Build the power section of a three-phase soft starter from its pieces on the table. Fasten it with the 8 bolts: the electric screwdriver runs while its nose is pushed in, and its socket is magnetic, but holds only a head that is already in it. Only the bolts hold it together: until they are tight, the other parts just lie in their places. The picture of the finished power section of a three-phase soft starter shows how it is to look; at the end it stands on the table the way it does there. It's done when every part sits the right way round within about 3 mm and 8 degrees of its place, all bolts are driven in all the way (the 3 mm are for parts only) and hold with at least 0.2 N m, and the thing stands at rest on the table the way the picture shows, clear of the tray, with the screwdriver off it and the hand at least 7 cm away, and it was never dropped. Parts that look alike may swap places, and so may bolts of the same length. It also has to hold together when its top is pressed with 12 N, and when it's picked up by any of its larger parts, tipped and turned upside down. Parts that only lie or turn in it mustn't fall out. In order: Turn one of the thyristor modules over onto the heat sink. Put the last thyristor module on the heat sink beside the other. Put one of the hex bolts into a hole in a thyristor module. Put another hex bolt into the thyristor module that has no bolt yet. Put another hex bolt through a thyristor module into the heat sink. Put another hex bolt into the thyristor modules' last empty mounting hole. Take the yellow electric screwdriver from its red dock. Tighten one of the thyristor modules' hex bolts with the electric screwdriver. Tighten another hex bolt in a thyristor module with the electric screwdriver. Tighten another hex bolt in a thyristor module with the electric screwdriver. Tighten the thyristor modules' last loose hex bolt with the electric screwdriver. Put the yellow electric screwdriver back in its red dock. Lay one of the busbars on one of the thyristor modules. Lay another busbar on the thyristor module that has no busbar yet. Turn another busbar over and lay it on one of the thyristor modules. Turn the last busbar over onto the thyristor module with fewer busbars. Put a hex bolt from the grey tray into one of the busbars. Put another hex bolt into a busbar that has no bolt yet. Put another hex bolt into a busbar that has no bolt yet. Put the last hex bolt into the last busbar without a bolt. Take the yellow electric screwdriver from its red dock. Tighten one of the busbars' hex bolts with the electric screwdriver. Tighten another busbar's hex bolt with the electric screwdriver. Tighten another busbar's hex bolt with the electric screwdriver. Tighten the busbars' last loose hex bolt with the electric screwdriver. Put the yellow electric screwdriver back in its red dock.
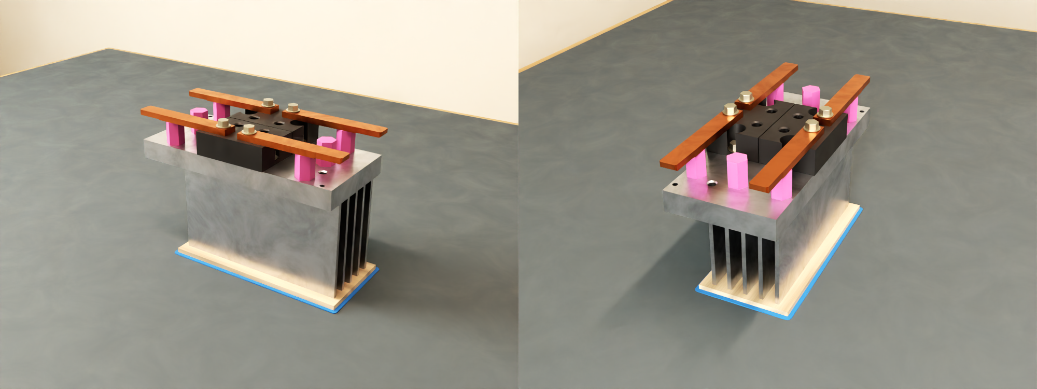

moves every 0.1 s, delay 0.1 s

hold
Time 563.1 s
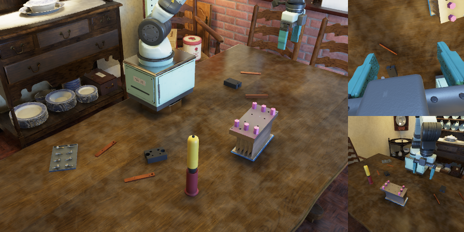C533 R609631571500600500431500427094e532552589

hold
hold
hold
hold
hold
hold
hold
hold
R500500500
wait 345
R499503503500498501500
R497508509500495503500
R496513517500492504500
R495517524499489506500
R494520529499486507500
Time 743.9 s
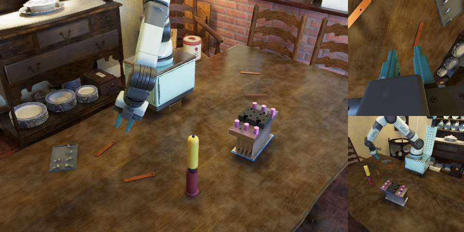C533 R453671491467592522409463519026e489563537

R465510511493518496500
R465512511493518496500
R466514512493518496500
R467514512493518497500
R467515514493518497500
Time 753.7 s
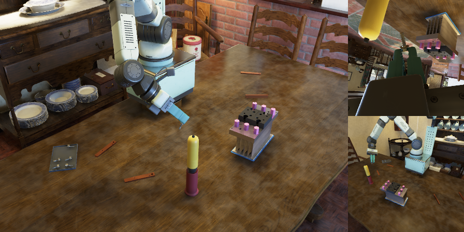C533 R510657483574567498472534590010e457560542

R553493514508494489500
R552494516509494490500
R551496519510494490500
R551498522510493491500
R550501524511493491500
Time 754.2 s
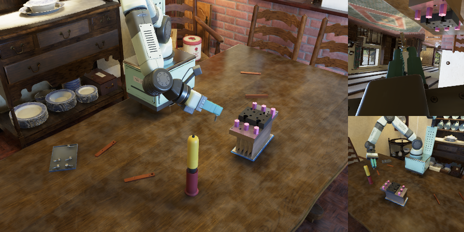C533 R537654491585551517467525591010e463566535

R548504526511493492500
R545507526511493492500e514525481
R545511528512492493500
R542514528512492494500
R541515531512492494500
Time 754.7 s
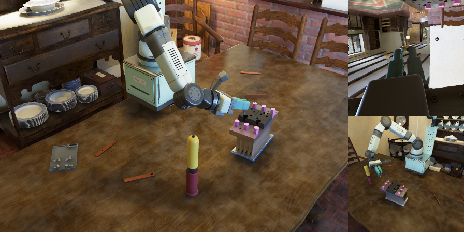C533 R562658505587533538457511590010e472577525

R534518530511492495500
R526523525509494497500
R517526518506496498500
R507525508503498499500
R501519502
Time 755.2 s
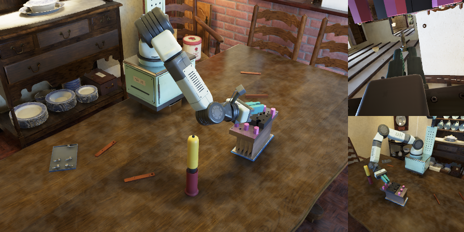C533 R576669517583520551448500585010e483594517

R500510500
hold
hold
hold
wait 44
R500502500
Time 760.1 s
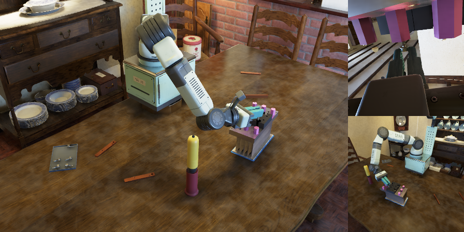C533 R576673518583520552447500585010e484598516

R501504499
R501506499
R501506499
R501506499
R501506499
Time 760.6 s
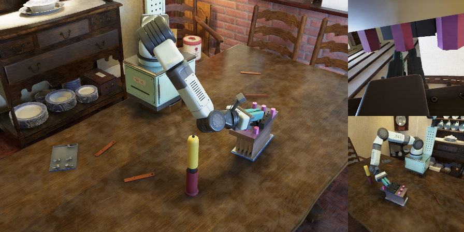C533 R577675517583520552447500585010e484600515

R501506499
R501506499
R501505499
R501504499
R501503500
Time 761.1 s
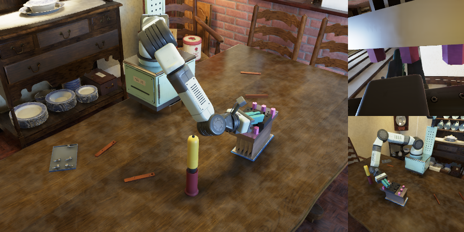C533 R577678517583520552447500585010e485603515

hold
R500500500
hold
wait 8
R501501499
hold
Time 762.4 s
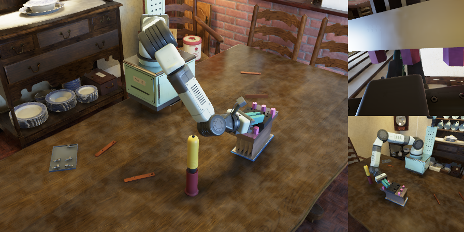C533 R577678517583520552447500585010e485603515

R501501500
hold
R501501501
R500500502
R499500501
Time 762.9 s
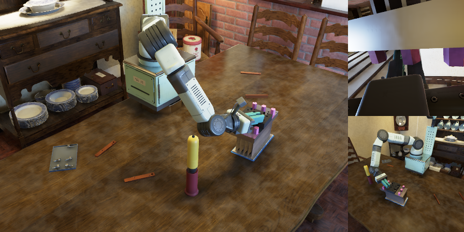C533 R577678517583520552447500585010e485603515

hold
R499500499
R500501499
hold
R501501499
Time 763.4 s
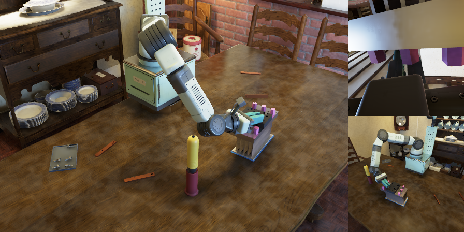C533 R577678517583520552447500585010e485603515

hold
R502501500
R501501501
R500501501
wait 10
R500502501
hold
hold
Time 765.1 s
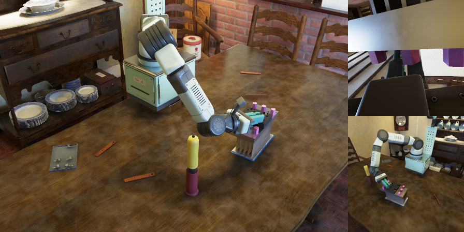C533 R577678517583520552447500585010e485603515

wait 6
R500502500
R501501499
R502501499500500501500
R502501500
R502501501
R501500502
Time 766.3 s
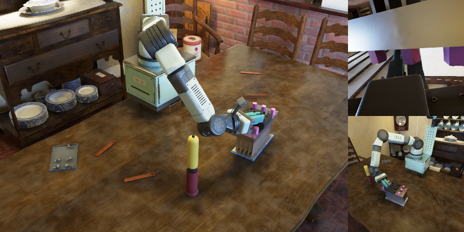C533 R578678517583520552447499585010e486603515

R500500502
R499501501
R498501499
R498501498
R499500497
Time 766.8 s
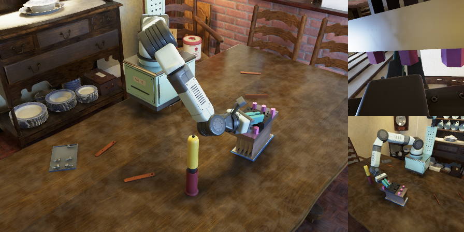C533 R577678517583520552447499585010e485603515

R501500497
R502500497
R503500497
R503500498
R502500498
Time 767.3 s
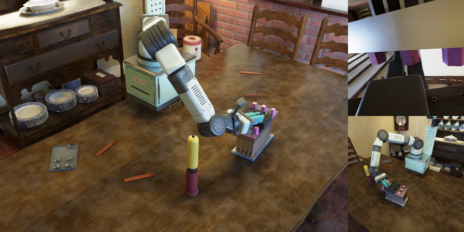C533 R577678517582520553446498584010e486603515

R501500499
hold
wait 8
R502501499
R502502499
hold
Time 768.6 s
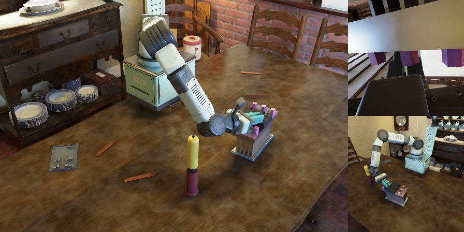C533 R577679517583520552447499585010e486603515

hold
hold
hold
hold
hold
hold
R501500499
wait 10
R500500499
hold
hold
hold
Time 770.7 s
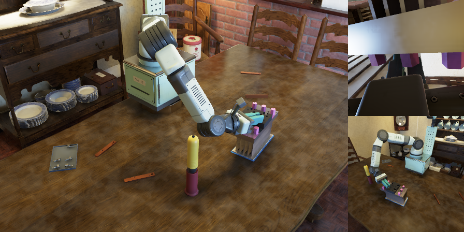C533 R577679517583520552447499585010e486604514

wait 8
R500500500
hold
hold
hold
hold
hold
hold
R500500500500500500514
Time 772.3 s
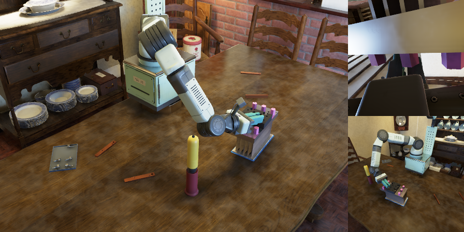C533 R577679517583520552447499585010e485603514

R500500500500500500507
hold
hold
hold
hold
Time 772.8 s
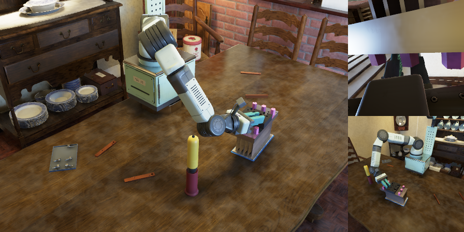C533 R577679517583520552447499585017e485603514

hold
hold
hold
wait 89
R498494499
R495485497
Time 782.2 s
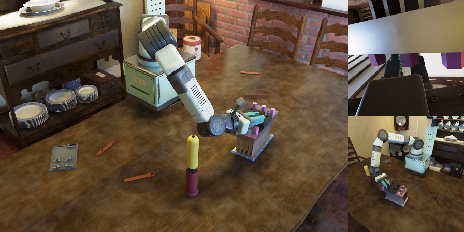C533 R577679517583520552447499585017e485603514

R484479494497502501500
R470479491494504502505
R458484489491506504500
R452490489489507505500
R450494490488508506500
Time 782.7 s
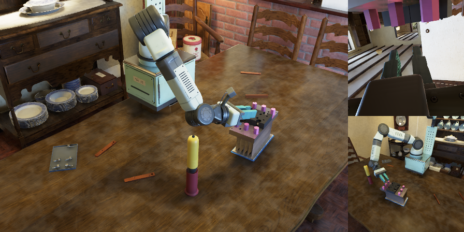C533 R566670513585527545452505588022e476590519

R448495488488508506500
R446496486487508508500
R448499486488508509500
R447502486488508510500
R446505486488508510500
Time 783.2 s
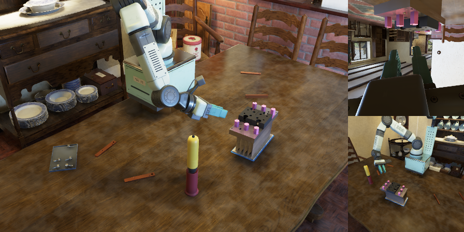C533 R541668508586544526463518591022e461573530

R446507486488507511500
R446508487489507512500
R446509489491507513500
R444510490491507514500e488487517
R446511492493506514500
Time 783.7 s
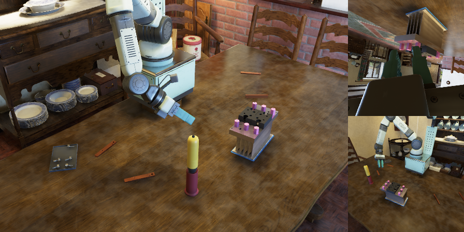C533 R510671500576565501471532590022e453564540

R446511494494505515504
R446511496495505515500
R445512499496505515500
R444512501497505515500
R444511503498504515500
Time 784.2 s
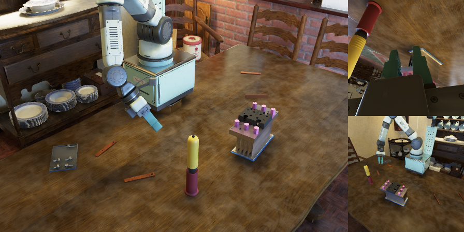C533 R481677497556582487472534590022e449559547

R445512504499504515500
R445514505501504515500
R445515507502504515500
R446515508503503514500
R445516509504503513500
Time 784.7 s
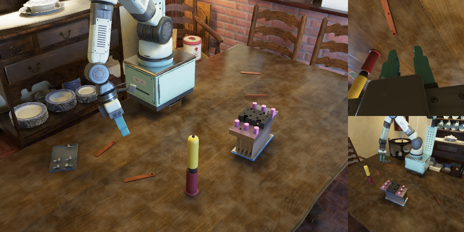C533 R452684500532593483470527592026e448559548

R447518508505502512500
R448520508506503511500
R450520507506503510500
R451521506506502509500
R451522506507502508500
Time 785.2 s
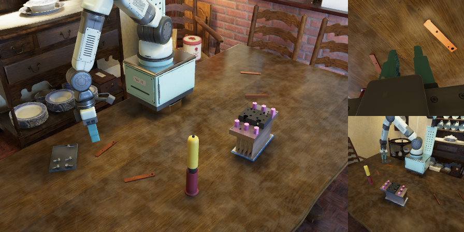C533 R424694504511599491470512595026e446566541

R457527506506502507500
R466534505505501505500
R480534504503500503500
R491530503
R499519501
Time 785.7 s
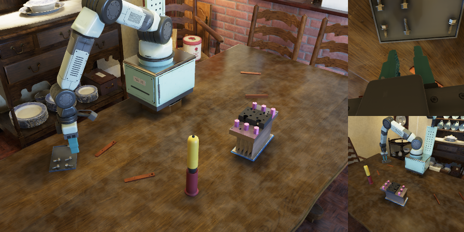C533 R404709507501600500472500596026e440582532

hold
hold
hold
hold
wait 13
R500501500500501500494
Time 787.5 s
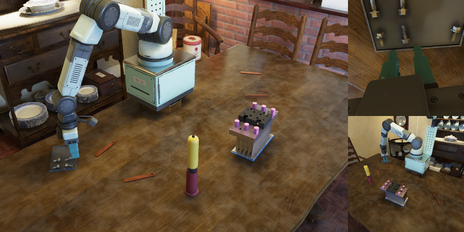C533 R404713507500600500472500596026e439585531

R499505500
R498510501
R498511502500500500504
R498510501
R499506500500501500500
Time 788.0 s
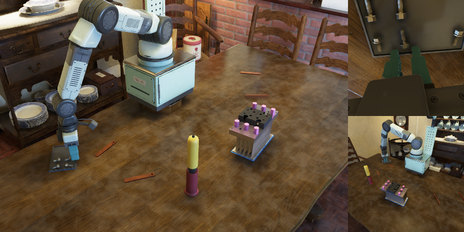C533 R403717507500600500473500596020e437588530

hold
hold
R499499500500500500480
hold
R500500500
hold
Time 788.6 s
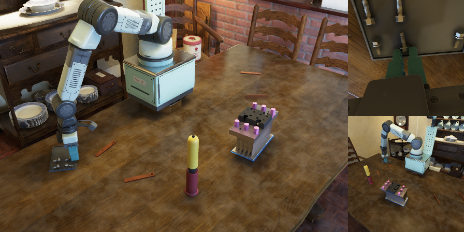C533 R403718507500600500473500596010e437589530

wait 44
R500500500
R500493501
R501483501
R509473498500500498500
R520467496499500495500
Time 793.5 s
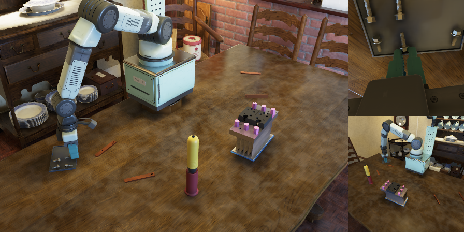C533 R403715508500600500473500596010e438586531

R534469493499501492500
R545476492499502490500
R552482491500501488500
R554486492499501487500
R555487492499501487500
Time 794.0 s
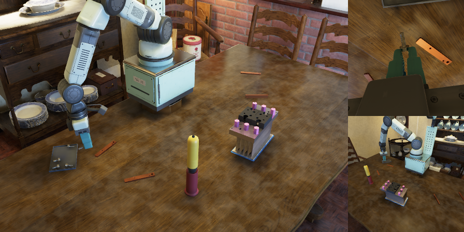C533 R422701504514599499475505597010e445574535

R554487492499502488500
R553487493500502488500
R554488494500501487500
R554488495500501487500e501494504
R554489496500501487500
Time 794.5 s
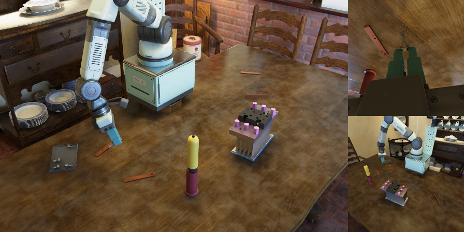C533 R450694500536593497480511597010e449568537

R554489498500501487500
R555488500500501487500
R554487501500502487500
R554486502500502487500
R553485504501501487500
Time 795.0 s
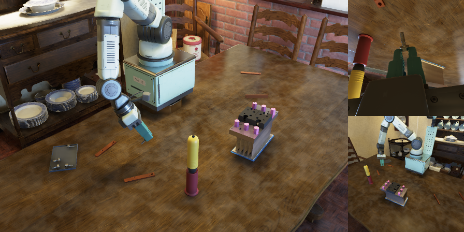C533 R479688500556583496485515598010e451567538

R552484505501501487500
R552484506501501487500
R552484507502501487500
R552483508502501487500
R551482509502502487500
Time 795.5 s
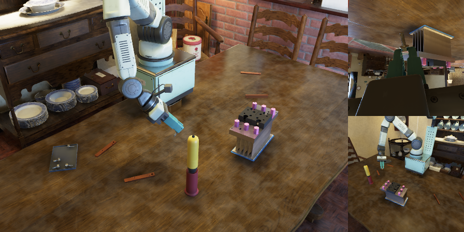C533 R506680502573568496490515598010e452566538

R550481510502502487500
R548480512502502487500
R549479514503502487500
R548480515503502487500e499510492
R548482518504502487500
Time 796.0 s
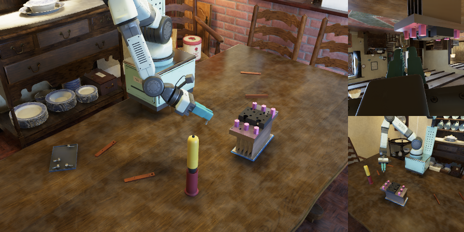C533 R533670508587550496497513599010e453568536

R547485519504502487500
R546490522504502487500
R546495525505503487500
R540505523505503488500
R532516520505502491500
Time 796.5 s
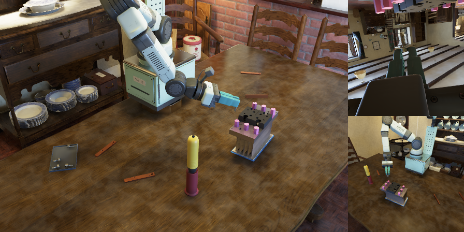C533 R558663519596528495503505600010e457578528

R520522512503501494500
R508523505
R501516501e500517493
R500506500
hold
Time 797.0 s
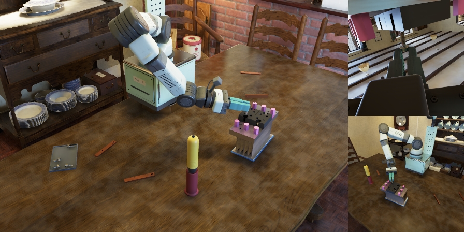C533 R567672524598519495506500600010e463595518

hold
hold
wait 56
R500501500
R499504500501501500500
R499505500502501500500
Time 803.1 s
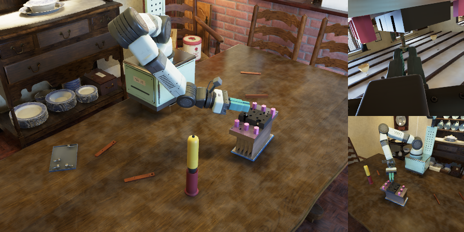C533 R567672524598520495506500600010e462595518

R499506500502500500500
R499506499502500500500
R499506499
R499505499502501499500
R500505500502501499500
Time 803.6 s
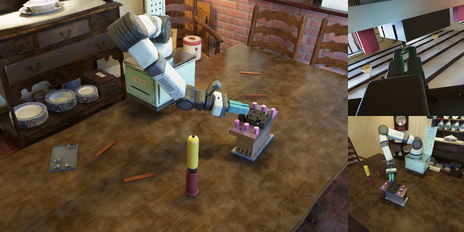C533 R567675524598520494506497600010e462598517

R500505500
R500504499501500500500
R500504499
R500504500
hold
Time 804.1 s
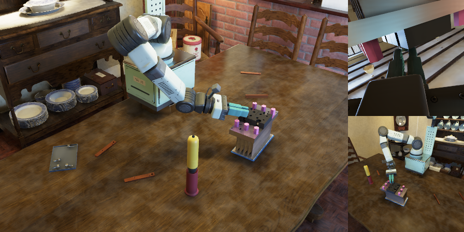C533 R566678523598519494507494600010e462601517

hold
hold
hold
hold
hold
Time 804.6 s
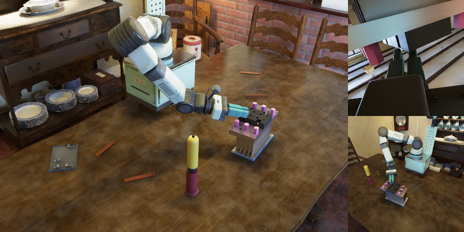C533 R567678524598519494507494600010e462601516

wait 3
R501500500
hold
hold
R500499501
R500499502
hold
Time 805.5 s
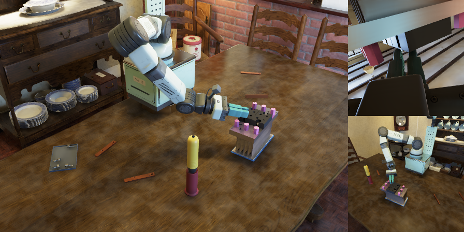C533 R567678524598519494507494600010e462601516

R499500501
R498501500
R498501499
R499501498
R500501497
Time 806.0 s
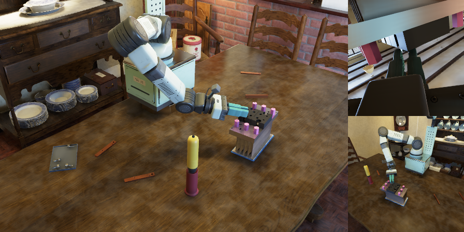C533 R566678524598519494507494600010e462601516

hold
R501501499
R502501500
R501501501
hold
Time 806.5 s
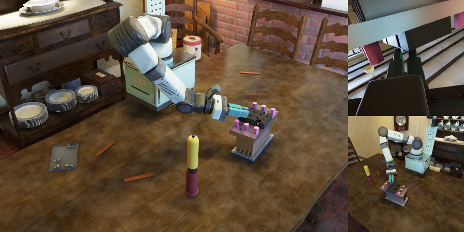C533 R567678523598519494507494600010e462601516

R499500501
hold
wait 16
R501500500
R501500499
hold
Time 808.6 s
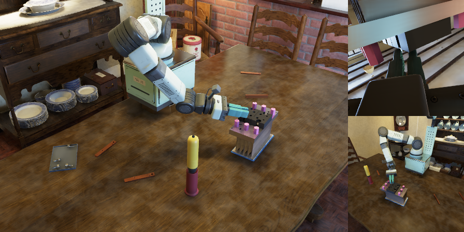C533 R567678524598519494507494600010e462601516

R501499501
hold
R500500502
R499500502
R498500502
